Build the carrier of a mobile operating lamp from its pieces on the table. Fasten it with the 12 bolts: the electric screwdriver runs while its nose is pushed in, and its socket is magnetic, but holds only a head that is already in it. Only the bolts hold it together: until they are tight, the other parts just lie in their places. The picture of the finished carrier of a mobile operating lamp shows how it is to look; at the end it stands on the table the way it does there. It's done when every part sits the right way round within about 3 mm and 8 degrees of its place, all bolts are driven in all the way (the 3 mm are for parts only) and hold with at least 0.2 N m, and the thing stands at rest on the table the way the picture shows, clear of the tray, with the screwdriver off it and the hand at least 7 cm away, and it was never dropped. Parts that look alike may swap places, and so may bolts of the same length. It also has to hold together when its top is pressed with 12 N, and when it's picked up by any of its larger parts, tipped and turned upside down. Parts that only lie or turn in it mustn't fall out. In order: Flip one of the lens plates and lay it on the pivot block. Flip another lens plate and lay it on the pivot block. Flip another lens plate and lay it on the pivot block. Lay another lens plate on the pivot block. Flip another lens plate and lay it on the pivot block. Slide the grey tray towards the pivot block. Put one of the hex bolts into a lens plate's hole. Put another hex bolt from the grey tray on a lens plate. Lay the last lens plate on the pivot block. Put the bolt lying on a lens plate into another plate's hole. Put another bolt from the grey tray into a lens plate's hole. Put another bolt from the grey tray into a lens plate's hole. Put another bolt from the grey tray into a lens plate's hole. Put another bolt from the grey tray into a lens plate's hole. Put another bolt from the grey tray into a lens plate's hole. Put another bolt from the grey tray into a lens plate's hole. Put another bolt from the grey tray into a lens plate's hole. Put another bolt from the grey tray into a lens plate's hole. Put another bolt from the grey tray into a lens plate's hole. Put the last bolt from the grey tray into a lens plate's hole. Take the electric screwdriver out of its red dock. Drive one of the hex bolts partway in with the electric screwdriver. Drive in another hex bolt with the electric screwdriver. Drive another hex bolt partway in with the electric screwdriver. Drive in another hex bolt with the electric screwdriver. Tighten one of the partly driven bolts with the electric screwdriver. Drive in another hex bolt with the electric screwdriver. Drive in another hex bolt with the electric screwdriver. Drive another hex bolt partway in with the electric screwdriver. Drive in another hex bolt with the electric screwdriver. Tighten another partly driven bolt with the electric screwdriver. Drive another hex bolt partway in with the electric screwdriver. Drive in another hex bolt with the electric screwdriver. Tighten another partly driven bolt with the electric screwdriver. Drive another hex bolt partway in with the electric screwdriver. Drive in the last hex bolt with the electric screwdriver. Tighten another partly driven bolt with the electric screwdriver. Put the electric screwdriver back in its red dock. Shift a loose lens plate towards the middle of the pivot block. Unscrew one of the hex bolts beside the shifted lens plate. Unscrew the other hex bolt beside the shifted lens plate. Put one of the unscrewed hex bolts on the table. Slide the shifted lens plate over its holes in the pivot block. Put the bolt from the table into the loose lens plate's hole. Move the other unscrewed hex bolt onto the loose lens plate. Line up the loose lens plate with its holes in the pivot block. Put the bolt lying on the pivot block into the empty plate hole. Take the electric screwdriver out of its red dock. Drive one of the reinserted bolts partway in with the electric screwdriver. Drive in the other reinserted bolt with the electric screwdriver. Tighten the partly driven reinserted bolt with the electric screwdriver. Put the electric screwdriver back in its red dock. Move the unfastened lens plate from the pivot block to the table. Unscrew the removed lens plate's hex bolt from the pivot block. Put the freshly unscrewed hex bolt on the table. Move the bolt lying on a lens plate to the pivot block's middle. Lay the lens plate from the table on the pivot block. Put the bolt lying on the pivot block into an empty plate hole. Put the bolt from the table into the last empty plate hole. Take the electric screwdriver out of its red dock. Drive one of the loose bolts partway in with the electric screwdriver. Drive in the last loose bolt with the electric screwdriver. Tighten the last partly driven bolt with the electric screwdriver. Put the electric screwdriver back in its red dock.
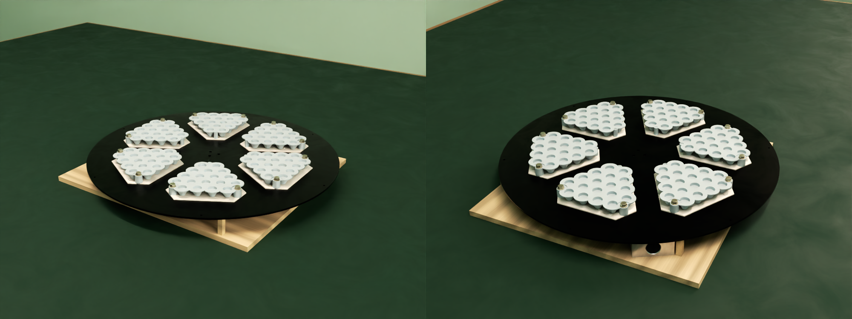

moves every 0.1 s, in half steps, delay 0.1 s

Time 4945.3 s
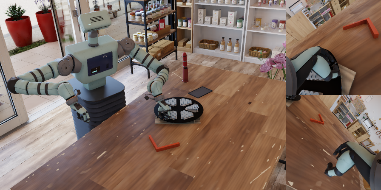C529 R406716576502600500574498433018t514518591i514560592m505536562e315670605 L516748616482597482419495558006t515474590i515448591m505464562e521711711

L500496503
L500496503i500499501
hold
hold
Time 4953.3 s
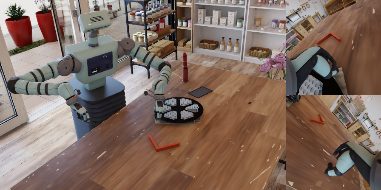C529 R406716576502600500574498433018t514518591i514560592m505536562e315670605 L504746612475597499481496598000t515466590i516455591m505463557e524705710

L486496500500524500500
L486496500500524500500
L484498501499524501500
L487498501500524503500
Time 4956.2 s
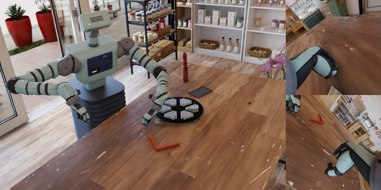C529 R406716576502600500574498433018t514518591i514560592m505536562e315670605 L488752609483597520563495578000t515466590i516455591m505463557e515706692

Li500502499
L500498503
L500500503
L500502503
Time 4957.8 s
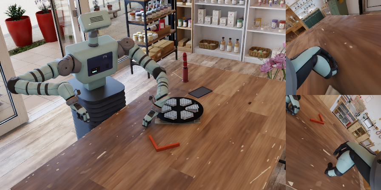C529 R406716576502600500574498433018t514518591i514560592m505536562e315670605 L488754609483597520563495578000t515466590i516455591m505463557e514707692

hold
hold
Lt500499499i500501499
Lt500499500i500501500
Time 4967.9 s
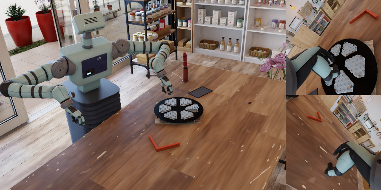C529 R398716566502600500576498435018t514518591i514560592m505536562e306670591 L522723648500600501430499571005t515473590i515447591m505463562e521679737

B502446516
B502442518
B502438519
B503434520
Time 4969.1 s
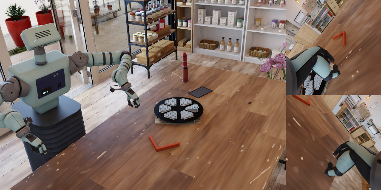C529 R363716510502600500586498450018t514518591i514560592m505536562e268670519 L470723612500600501419499558005t515473590i515447591m505463562e455679701

B502455514
B501461512
B501469509
B501477507
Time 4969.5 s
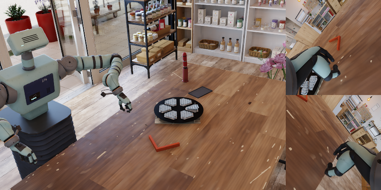C529 R357717497502600500588498453018t514518591i514560592m505536562e262670503 L460723603500600501416499555005t515473590i515447591m505463562e441679692

B500485504
B500493502
hold
hold
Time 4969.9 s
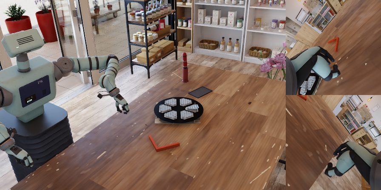C529 R356716495502600500589498454018t514518591i514560592m505536562e261670499 L458723601500600501416499554005t515473590i515447591m505463562e438679689

hold
hold
hold
hold
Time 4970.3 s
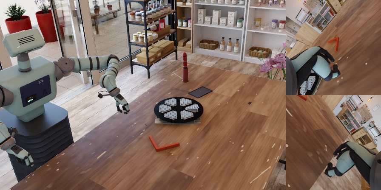C529 R356716495502600500588498453018t514518591i514560592m505536562e260670499 L458723601500600501416499554005t515473590i515447591m505463562e438679689

hold
hold
hold
hold
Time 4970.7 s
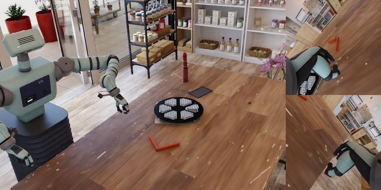C529 R356716495502600500589498454018t514518591i514560592m505536562e261670499 L458723601500600501416499554005t515473590i515447591m505463562e438679689

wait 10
L501498504500496500500
L506500506499490501500
L513504507496482501500
L520508509494474503500
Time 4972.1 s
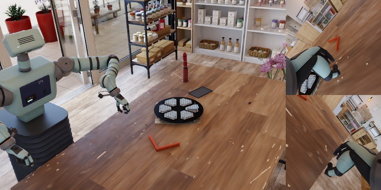C529 R356716495502600500589498453018t514518591i514560592m505536562e261670499 L460723602499600500413499550005t515473590i515447591m505463562e438680689

L524510513494468503500
L527512516494466503500
L524510516493468501500
L522510514493468501500
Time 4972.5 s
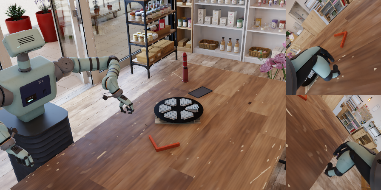C529 R356716495502600500589498454018t514518591i514560592m505536562e261670499 L465726605497600495404499527005t515473590i515447591m505463562e438681689

L525510514493466501500
L527510513493466501500
L525510514493468501500
L524510516494468500500
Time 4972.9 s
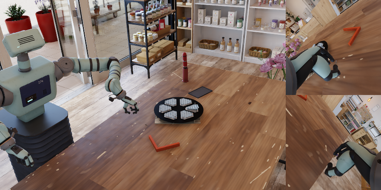C529 R356716495502600500589498453018t514518591i514560592m505536562e261670499 L471729608498599489400498502005t515473590i515447591m505463562e438683688

L522510514493466499500
L523510512493466499500
L524512513493466499500
L525512514493468499500
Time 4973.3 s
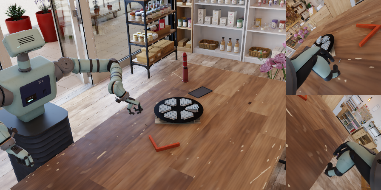C529 R356716495502600500589498453018t514518591i514560592m505536562e261670499 L476732611501599483403497476005t515473590i515447591m505463562e439686685

L527512516493468499500
L524512516493466499500
L521510513494468497500
L520508512494470497500
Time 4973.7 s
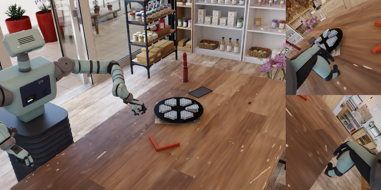C529 R356716495502600500589498453018t514518591i514560592m505536562e261670499 L482736614507598479412496452005t515473590i515447591m505463562e439688683

L514506509494478497500
L508504506497486497500
L504500504
L501498501500498500500
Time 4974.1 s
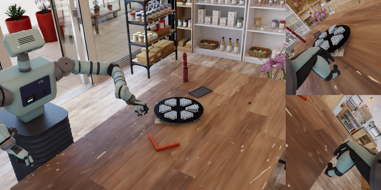C529 R356716495502600500589498453018t514518591i514560592m505536562e261670499 L485738616512597477420496440005t515473590i515447591m505463562e439690682

hold
hold
hold
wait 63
Le493528496
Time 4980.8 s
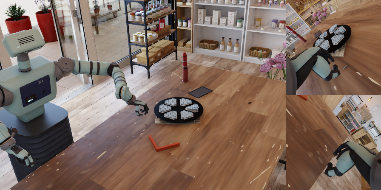C529 R356716495502600500589498454018t514518591i514560592m505536562e261670499 L485738616512597478420496440005t515473590i515447591m505463562e439690681

L497496500e482560493
Le473576487
Le468582481
Le464582474
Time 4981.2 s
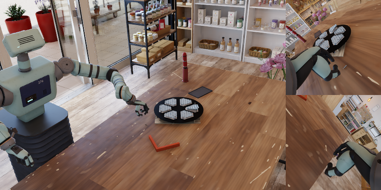C529 R356716495502600500589498453018t514518591i514560592m505536562e261670499 L485737615511597477420495440005t515473590i515447591m505463562e434705679

Le461580466
Le457574459
Le469548469
L499498501
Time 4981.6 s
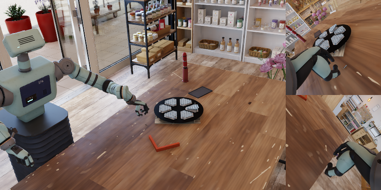C529 R356716495502600500589498454018t514518591i514560592m505536562e261670499 L485738616511597477420495440005t515473590i515447591m505463562e426719672

hold
hold
hold
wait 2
L499500501
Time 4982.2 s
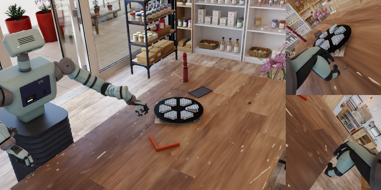C529 R356716495502600500589498454018t514518591i514560592m505536562e261670499 L485738616512597478420496440005t515473590i515447591m505463562e426719672

L501506501
L503516500
L503526500
L506530500500498500500
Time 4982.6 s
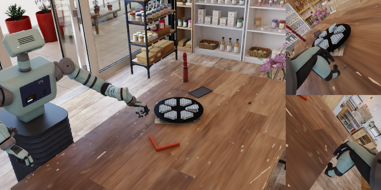C529 R356716495502600500589498454018t514518591i514560592m505536562e261670499 L486742616512597478420496440005t515473590i515447591m505463562e425720673

L506530500
L506524500
L504514501
L501506501
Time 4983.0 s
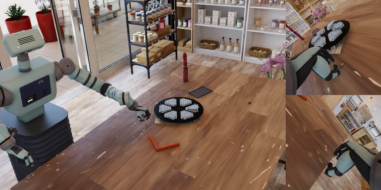C529 R356716495502600500589498454018t514518591i514560592m505536562e261670499 L487748615512597478421496439005t515473590i515447591m505463562e425720672

hold
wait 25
L499498501
L500500500499498499500
L500502497500496500500
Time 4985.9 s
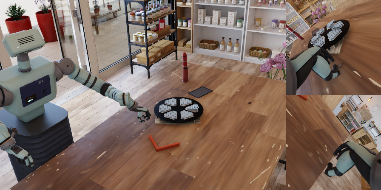C529 R356716495502600500589498454018t514518591i514560592m505536562e261670499 L487748615512597478421496439005t515473590i515447591m505463562e425720672

L500504494500496500500
L500506494500494500500
L500506497500494500500
L500506500500496500500
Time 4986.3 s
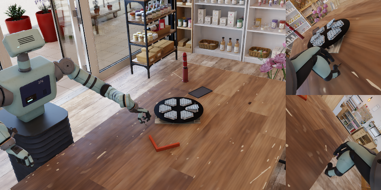C529 R356716495502600500589498453018t514518591i514560592m505536562e261670499 L488750614513597478424496436005t515473590i515447591m505463562e425721670

L501506499500496500500
L500506497500496500500
L499504499500496500500
L500504500
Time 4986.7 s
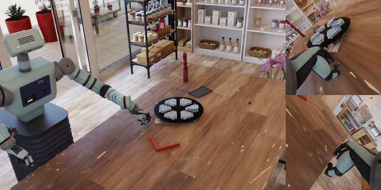C529 R356716495502600500589498454018t514518591i514560592m505536562e261670499 L488752613514597479426496433005t515473590i515447591m505463562e424722668

L501506501
L500508503
L497508503
L497508503
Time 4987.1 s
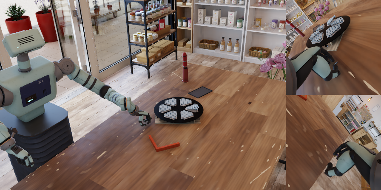C529 R356716495502600500589498454018t514518591i514560592m505536562e261670499 L488754613514597479426496433005t515473590i515447591m505463562e424722668

L499508501
L499496501t500501501
hold
hold
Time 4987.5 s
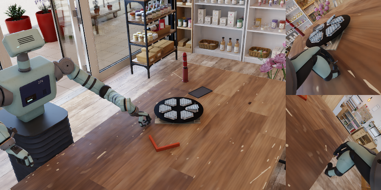C529 R356716495502600500589498453018t514518591i514560592m505536562e261670499 L488755613514597479426496433006t515474590i515447591m505463562e424722668

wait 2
L499498501
hold
L500500500
L500502500t500498500i500502501
L499504501i500501500
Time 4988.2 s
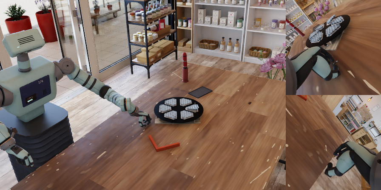C529 R356716495502600500589498454018t514518591i514560592m505536562e261670499 L488755613514597479426496433006t515474590i515447591m505463562e424722668

Lt500496499i500503499m500500499
Lt500494498i500505498m500500497
Lt500495498
Lm500500497
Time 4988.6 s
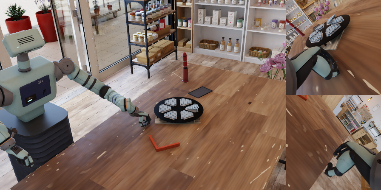C529 R356716495502600500589498453018t514518591i514560592m505536562e261670499 L488755613514597479426496433000t515469589i516451589m505463560e424722668

Lt500497499i500503500m500500497
hold
Lt500498500i500503500m500500497
Lt500498500
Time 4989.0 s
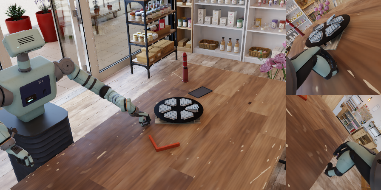C529 R356716495502600500589498454018t514518591i514560592m505536562e261670499 L488755613514597479426496433000t515466588i516454589m505463556e424722668

Lt500500501i500501501m500500498
Lt500499501
Lt500499500m500499500
Li500501500m500500501
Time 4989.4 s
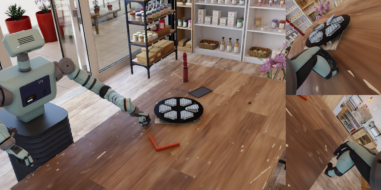C529 R356716495502600500589498453018t514518591i514560592m505536562e261670499 L488755613514597479426496433000t515466589i516454590m505463555e424722668

Lt500498500
Lm500500501
hold
Li500502500
hold
hold
hold
Lt500498499
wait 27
L500498500
L500494500
L499490501m500500499
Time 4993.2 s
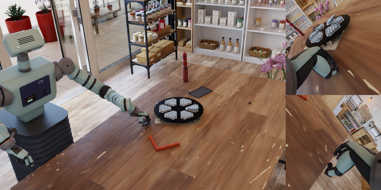C529 R356716495502600500589498453018t514518591i514560592m505536562e261670499 L488755613514597479426496433000t515466589i516454590m505463556e424722668

L499484501501504501500
L500484503506508503500
L501486501507510504500t500499500
L501488501508512506500m500500501
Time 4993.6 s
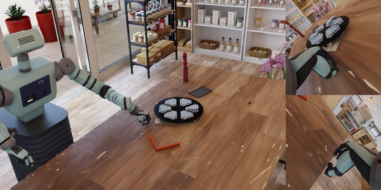C529 R356716495502600500589498454018t514518591i514560592m505536562e261670499 L488752613511598481423497436000t515466589i516454591m506463555e425721667

L501490501510514507500
L501492501510514507500i500501500
L503492500510514507500m500500501
L504490501511514506500
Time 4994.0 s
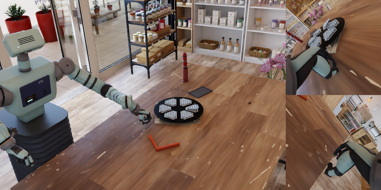C529 R356716495502600500589498454018t514518591i514560592m505536562e261670499 L489751613504599488417497444000t515466590i516454591m506463556e427719667

L501490501510514507500
L501490501510514507500i500502499
L501490501510514507500
L500490503510514507500m500500501
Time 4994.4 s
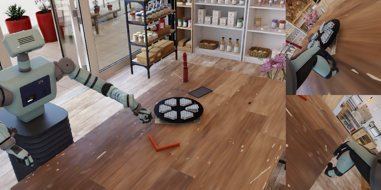C529 R356716495502600500589498454018t514518591i514560592m505536562e261670499 L490749613498600496412496453000t515466590i516455591m506463556e429716666

L500492503511514506500
L501492501511514506500
L501492501510512507500
L501492501510512507500
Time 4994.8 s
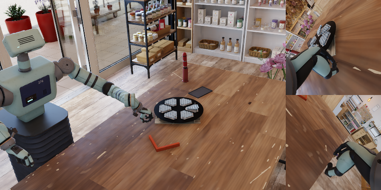C529 R356716495502600500589498453018t514518591i514560592m505536562e261670499 L490748613493600505408495462000t515466590i516455591m506463557e431714665

L503492500510514507500
L503492503510514507500
L503492503511514506500
L501490501510514504500
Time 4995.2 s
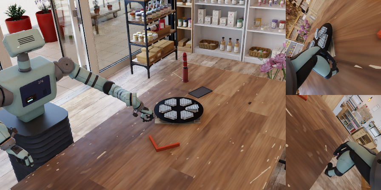C529 R356716495502600500589498454018t514518591i514560592m505536562e260670499 L491747613488598514404493471000t515466590i516455591m506463557e432712663

L499490501511514503500
L499492501513514502500
L500492500513514502500
L500490500513514502500e509486494
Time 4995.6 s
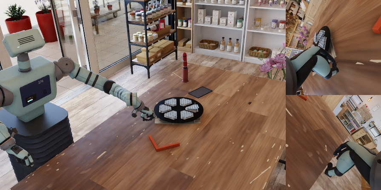C529 R356716495502600500589498453018t514518591i514560592m505536562e260670499 L491745613488596524402493481000t515466590i516455591m506463557e433711662

L500490500510514502500
L501490501510514502500
L501490501513514502500
L500492500513514502500
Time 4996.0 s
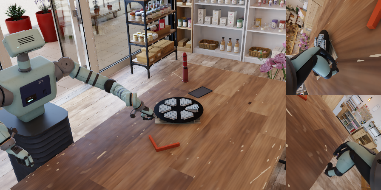C529 R356716495502600500589498454018t514518591i514560592m505536562e260670499 L492744613490593534401493492000t515466590i516455591m506463557e435708661

L500492500513514502500
L501492501513514502500
L501492501511512503500
L500492500511512503500
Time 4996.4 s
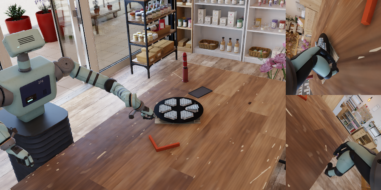C529 R356716495502600500589498454018t514518591i514560592m505536562e260670499 L493742613493589544400492501000t515466590i516455591m506463557e436707660

L500492500511514500500
L500492500511514500500
L499492501513514502500
L497492503513514502500
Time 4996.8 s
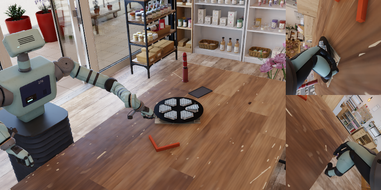C529 R356716495502600500589498454018t514518591i514560592m505536562e260670499 L493741613497585553401490511000t515466590i516455591m506463557e436706660

L500492503511514500500t501499500
L500492503511514500500
L499492501513514499500
L500492500511514497500
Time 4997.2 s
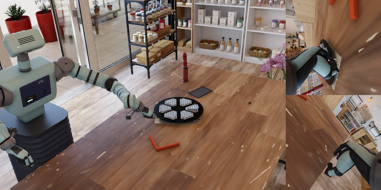C529 R356716495502600500589498454018t514518591i514560592m505536562e260670499 L493740613503579561403488521000t515466590i516455591m506463557e437705660

L500492500510514496500
L499492501510514496500
L499492504513512496500
L499492504513512496500
